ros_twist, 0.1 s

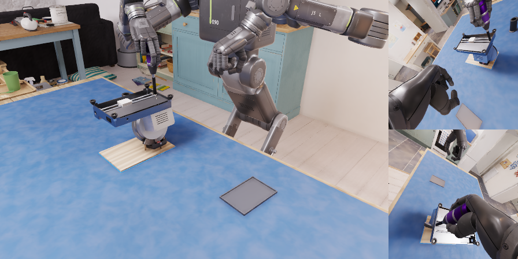R 428 -5 307, -3 3 -100, 34 94 2, 28, tips 14 28 124, 24 71 126, 7 71 125, -10 43 56, -22 41 51. L 401 297 322, 0 0 -100, -82 57 0, 3, tips 18 -33 106, 18 -60 108, 7 -43 74, -10 -40 66, -22 -39 59. Base. Camera 1058 834 621, -62 -62 -49, -71 70 0

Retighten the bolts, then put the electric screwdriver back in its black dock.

right_twist: {linear: {x: 0.000, y: 0.000, z: 0.000}, angular: {x: 0.00, y: 0.00, z: 0.00}}
right_gripper: {position: 0.013}
right_thumb: {thumb_x: 0.000, thumb_y: 0.000, thumb_z: 0.000}
right_index: {index_x: 0.000, index_y: 0.000, index_z: 0.000}
right_middle: {middle_x: 0.000, middle_y: 0.000, middle_z: 0.000}
right_ring: {ring_x: 0.000, ring_y: 0.000, ring_z: 0.000}
right_little: {little_x: 0.000, little_y: 0.000, little_z: 0.000}
left_twist: {linear: {x: 0.000, y: 0.000, z: 0.000}, angular: {x: 0.00, y: 0.00, z: 0.00}}
left_gripper: {position: 0.003}
left_thumb: {thumb_x: 0.000, thumb_y: 0.000, thumb_z: 0.000}
left_index: {index_x: 0.000, index_y: 0.000, index_z: 0.000}
left_middle: {middle_x: 0.000, middle_y: 0.000, middle_z: 0.000}
left_ring: {ring_x: 0.000, ring_y: 0.000, ring_z: 0.000}
left_little: {little_x: 0.000, little_y: 0.000, little_z: 0.000}
cmd_vel: {linear: {x: 0.000, y: 0.000}, angular: {z: 0.00}}
